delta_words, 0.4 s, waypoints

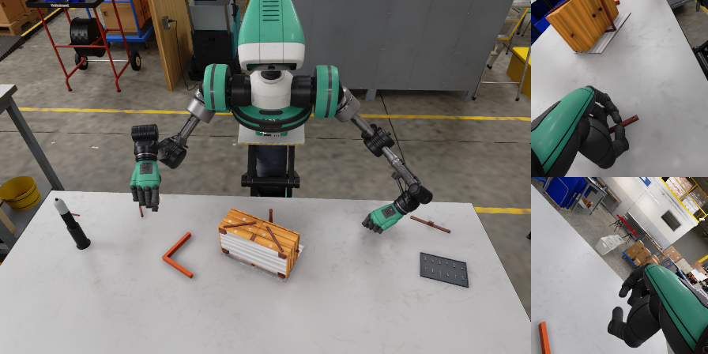R -320 761 674, -1 93 -36, 21 -36 -91, 8, tips 17 31 106, 18 63 108, 7 43 74, -10 40 66, -22 39 59. L 385 1037 826, -7 98 19, 94 0 35, 0, tips 18 -38 106, 19 -57 107, 6 -45 63, -10 -43 56, -22 -42 51. Base. Camera 1053, -1 69 73, 100 1 0

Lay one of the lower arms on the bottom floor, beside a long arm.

R right 0 open 1t500500500i500500500m500500500r500500500l500500500 L left 22 up 148 near 9 tipaway 1 ccw 1 tipright 1 open 1t500496499i500504498m500501501r500500500l501501501 B500500500
